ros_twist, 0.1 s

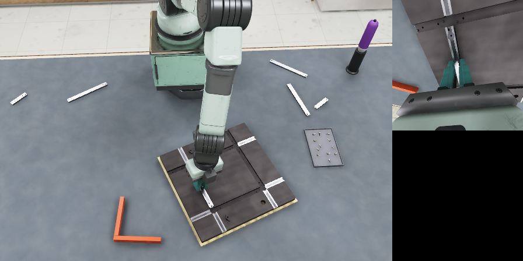R 457 11 38, 4 -9 -99, -38 92 -10, 13. Camera 1001 -31 1071, -58 3 -81, 5 100 0

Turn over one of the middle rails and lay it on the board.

twist: {linear: {x: 0.000, y: -0.001, z: 0.000}, angular: {x: 0.09, y: 0.00, z: -0.09}}
gripper: {position: 0.000}
